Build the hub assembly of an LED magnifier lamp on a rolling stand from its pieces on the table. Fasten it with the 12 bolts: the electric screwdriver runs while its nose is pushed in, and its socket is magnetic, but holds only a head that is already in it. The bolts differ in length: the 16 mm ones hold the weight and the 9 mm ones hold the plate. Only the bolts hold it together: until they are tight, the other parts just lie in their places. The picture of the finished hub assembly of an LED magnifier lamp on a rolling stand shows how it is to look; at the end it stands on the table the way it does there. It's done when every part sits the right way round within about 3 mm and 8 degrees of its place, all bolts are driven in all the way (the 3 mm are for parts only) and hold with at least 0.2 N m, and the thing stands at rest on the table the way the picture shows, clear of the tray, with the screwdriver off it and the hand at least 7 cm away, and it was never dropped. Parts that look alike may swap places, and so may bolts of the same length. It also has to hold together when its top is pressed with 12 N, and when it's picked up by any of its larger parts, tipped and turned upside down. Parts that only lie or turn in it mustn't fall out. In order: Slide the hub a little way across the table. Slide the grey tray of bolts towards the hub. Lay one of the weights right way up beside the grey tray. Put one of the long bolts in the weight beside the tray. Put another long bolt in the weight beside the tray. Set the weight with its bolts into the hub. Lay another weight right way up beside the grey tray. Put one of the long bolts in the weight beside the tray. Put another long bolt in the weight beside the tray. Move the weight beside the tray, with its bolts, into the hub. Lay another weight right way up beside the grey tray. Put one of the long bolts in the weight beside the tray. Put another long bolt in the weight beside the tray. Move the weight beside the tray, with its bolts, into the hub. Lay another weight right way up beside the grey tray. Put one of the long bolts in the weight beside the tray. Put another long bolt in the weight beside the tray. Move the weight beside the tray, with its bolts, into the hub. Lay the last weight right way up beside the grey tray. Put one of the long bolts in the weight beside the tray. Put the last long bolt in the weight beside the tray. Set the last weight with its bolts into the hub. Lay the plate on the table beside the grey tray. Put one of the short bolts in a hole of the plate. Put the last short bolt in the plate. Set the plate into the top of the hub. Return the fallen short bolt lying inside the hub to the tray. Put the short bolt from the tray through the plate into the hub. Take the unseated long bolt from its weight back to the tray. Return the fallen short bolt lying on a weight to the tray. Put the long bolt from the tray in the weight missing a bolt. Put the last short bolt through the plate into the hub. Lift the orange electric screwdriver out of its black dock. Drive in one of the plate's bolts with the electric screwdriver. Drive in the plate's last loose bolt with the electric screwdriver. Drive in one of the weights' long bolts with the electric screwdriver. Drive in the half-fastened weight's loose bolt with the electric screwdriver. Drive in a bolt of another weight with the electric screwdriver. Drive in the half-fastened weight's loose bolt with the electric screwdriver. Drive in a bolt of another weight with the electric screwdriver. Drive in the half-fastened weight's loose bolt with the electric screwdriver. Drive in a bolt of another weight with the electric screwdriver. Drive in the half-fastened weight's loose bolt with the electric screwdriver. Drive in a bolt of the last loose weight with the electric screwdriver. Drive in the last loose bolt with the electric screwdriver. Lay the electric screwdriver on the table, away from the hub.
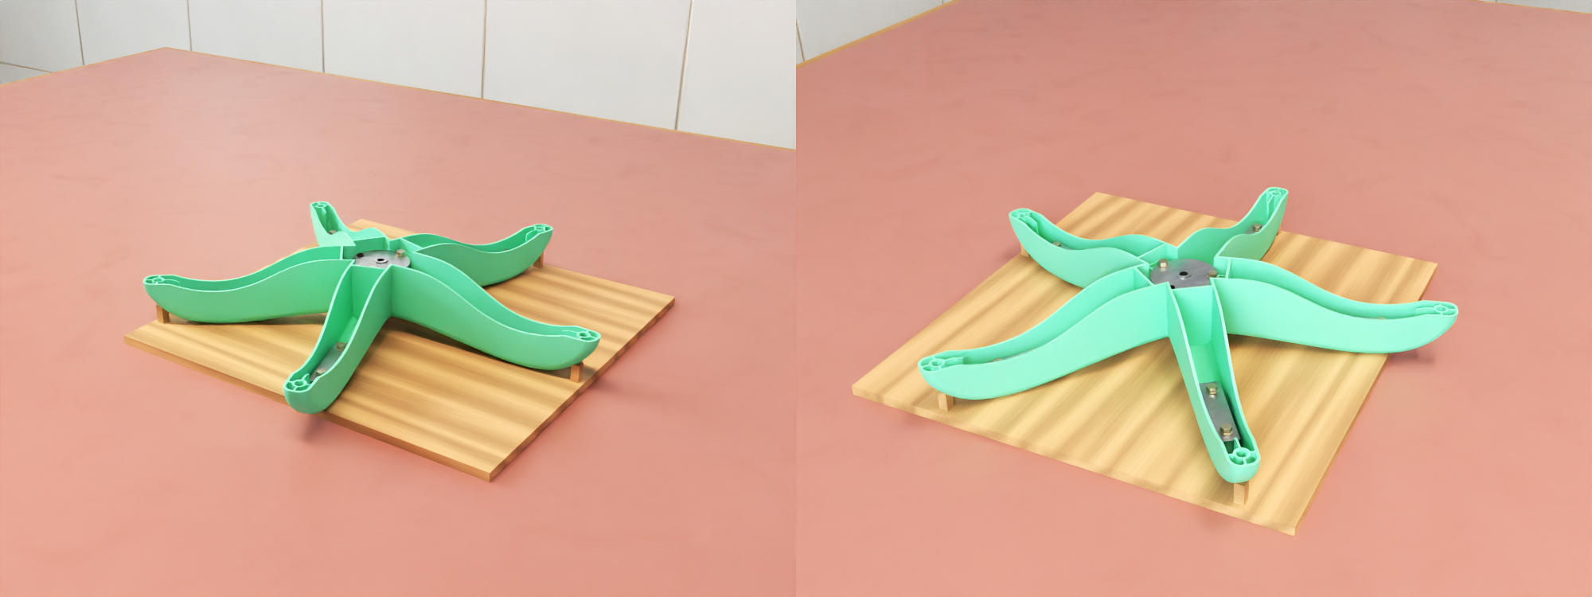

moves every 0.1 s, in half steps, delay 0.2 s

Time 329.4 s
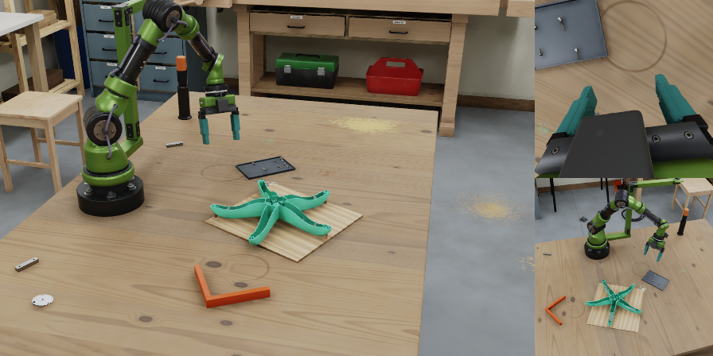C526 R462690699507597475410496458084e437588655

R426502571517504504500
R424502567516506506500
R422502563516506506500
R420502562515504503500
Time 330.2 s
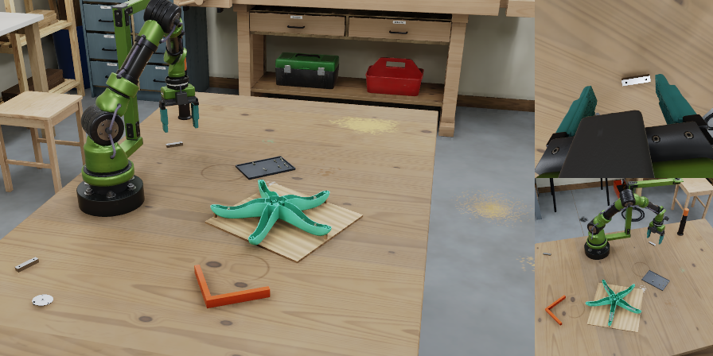C526 R430692726501600496407500464084e434590663

R489542505
R500524500
hold
R501500498
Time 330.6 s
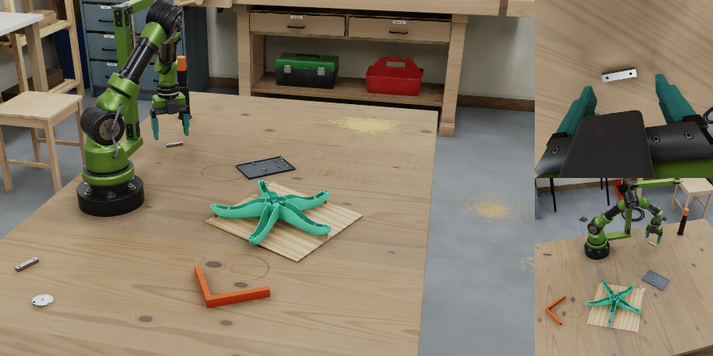C526 R424700729500600500406500465084e435593670

hold
Re512506496
hold
hold
hold
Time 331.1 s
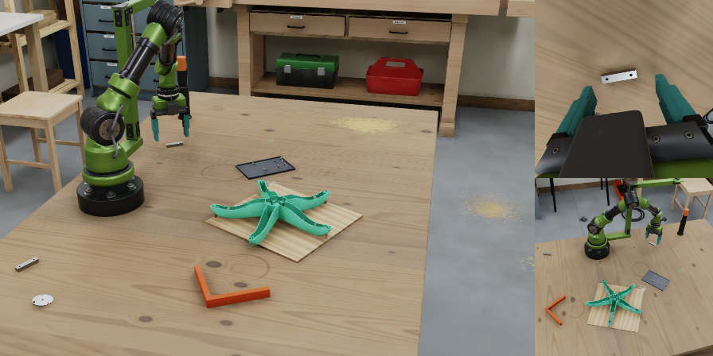C526 R424700729500600500406500465084e436594669

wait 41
R500502500500500500479
R504514501
R509526501500498500500
R509528501
R504522501
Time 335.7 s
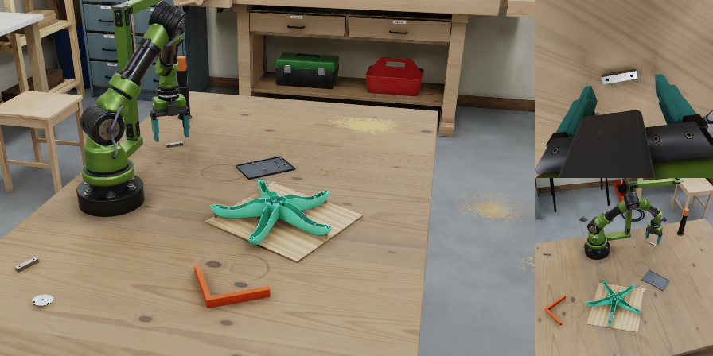C526 R425702729500600500406500465084e437596670

R500512500
R498504499500500500481
R500500500
hold
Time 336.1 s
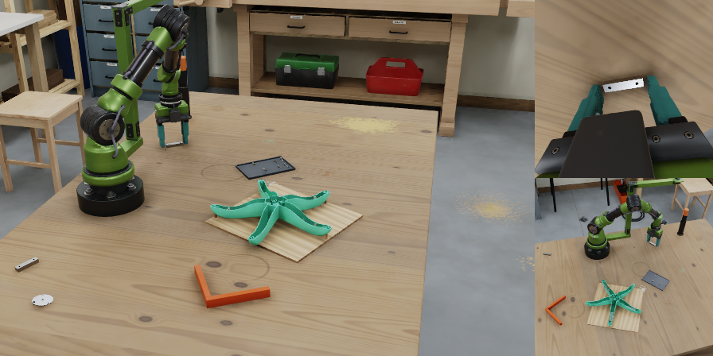C526 R426706729500600500407500464063e438597672

hold
hold
R500500500500500500504
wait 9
Re509504497
hold
hold
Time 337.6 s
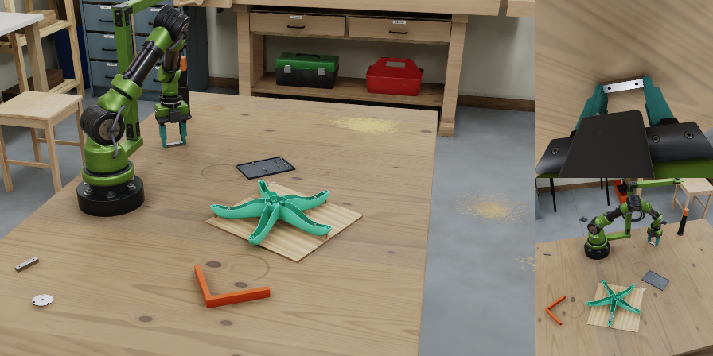C526 R426706729500600500407500464051e438597672

hold
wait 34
R500486500
R500464500
R513456494508502503500
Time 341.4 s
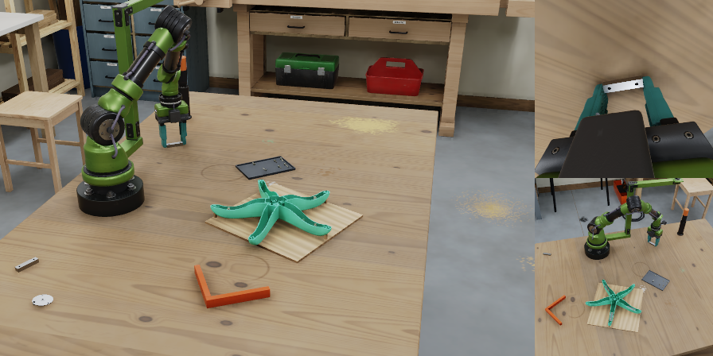C526 R426706729500600500407500464051e440598671

R534464485520502506500
R549480477528502509500
R556494475531504511500
R559498472533504512500
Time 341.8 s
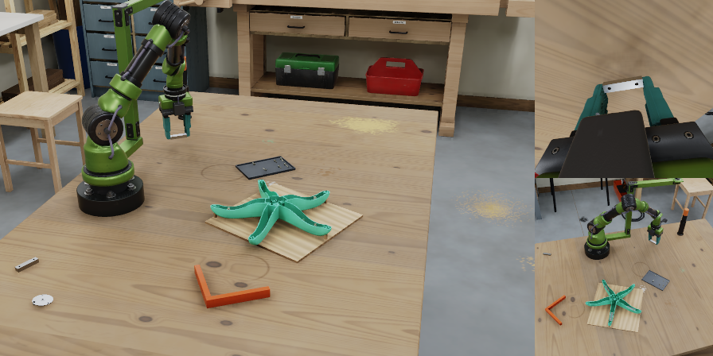C526 R432697727496599513406501465051e441592658

R559500472533502512500
R561498473534502511500
R561498473534504511500
R561498473534504511500
